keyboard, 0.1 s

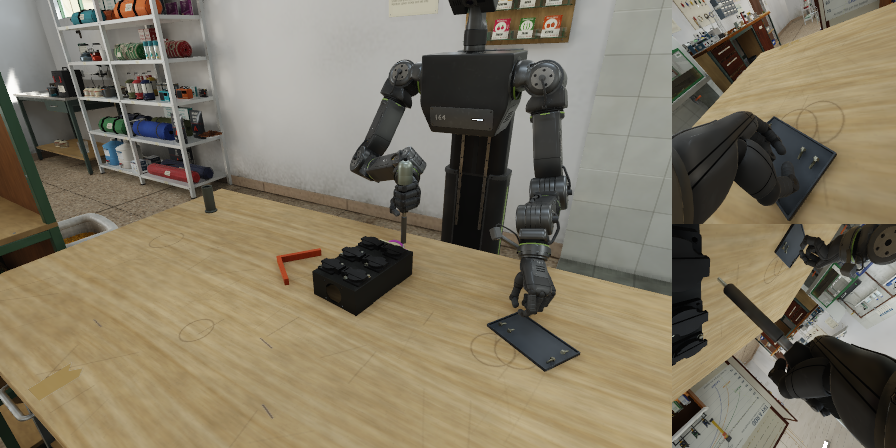R 107 355 849, -77 11 -63, 63 18 -75, 0, tips 30 53 86, 17 30 59, 5 26 63, -8 23 59, -18 23 58. L 359 538 685, -27 96 -1, -5 0 100, 4, tips 14 -27 91, 15 -52 92, 5 -36 62, -8 -34 55, -18 -33 50. Base. Camera 577, -2 42 91, 100 5 0

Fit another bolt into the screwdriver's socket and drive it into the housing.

L> d1 f3 s2 q1 j1
